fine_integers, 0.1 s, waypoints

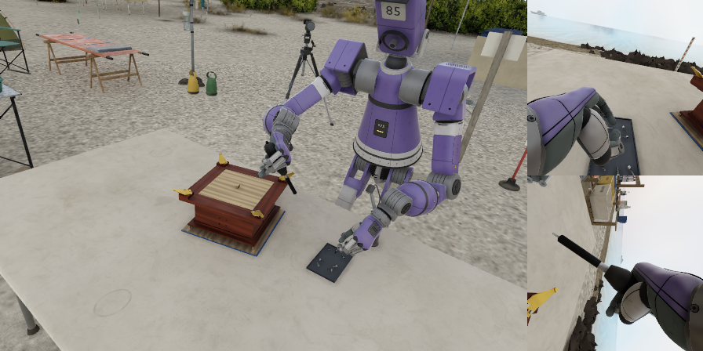R 659 -112 293, 83 -22 -52, 36 91 19, 0, tips 12 50 118, 20 32 117, 7 41 73, -10 38 71. L 512 98 70, 21 -63 -75, -94 -34 2, 3, tips 18 -34 106, 18 -60 108, 6 -43 74, -10 -40 66. Base. Camera 1339 376 763, -71 -50 -49, -61 79 7
65919,-11206,29324,5056,20562,-207,0,1178,5016,11791,2024,3195,11691,667,4078,7322,-981,3817,7066,51205,9792,7016,21255,-14836,7908,299,1751,-3371,10627,1818,-6030,10815,623,-4310,7402,-1010,-4017,6572,0,0,0

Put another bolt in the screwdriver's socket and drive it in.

69021,-21300,30902,4090,16913,-4228,0,2854,6974,10630,2215,2303,11110,694,4096,7010,-983,3918,6487,52013,8628,3663,24304,-17617,4717,318,1736,-3383,10597,1821,-5993,10786,620,-4322,7403,-1012,-4016,6581,11,-45,-1
